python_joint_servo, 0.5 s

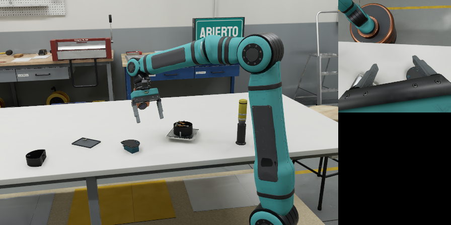R joints -42 4 101 12 100 25, 433 397 169, -44 -13 -89, -28 96 -1, 94. Camera -814 509 607, 94 -15 -32, -16 -99 -2
arm.servo_j([-0.735, 0.077, 1.758, 0.203, 1.740, 0.443])
arm.gripper.move(0.094)

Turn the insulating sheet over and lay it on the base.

arm.servo_j([-0.792, 0.306, 1.646, 0.158, 1.743, 0.259])
